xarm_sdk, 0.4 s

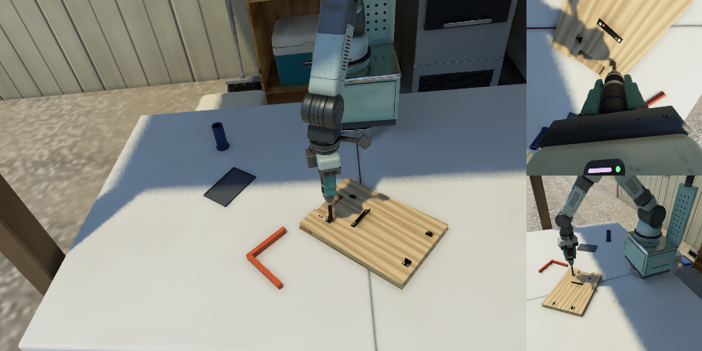R 458 -87 921, 0 0 -100, 99 17 0, 36. Camera 1205 -51 1654, -72 -19 -67, -10 98 -16
arm.set_servo_cartesian([458.0, -86.6, 920.6, -179.9, 0.2, 99.8])
arm.set_gripper_position(321)

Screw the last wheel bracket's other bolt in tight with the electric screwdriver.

arm.set_servo_cartesian([461.4, -89.0, 919.7, -179.9, -0.1, 99.9])
arm.set_gripper_position(0)
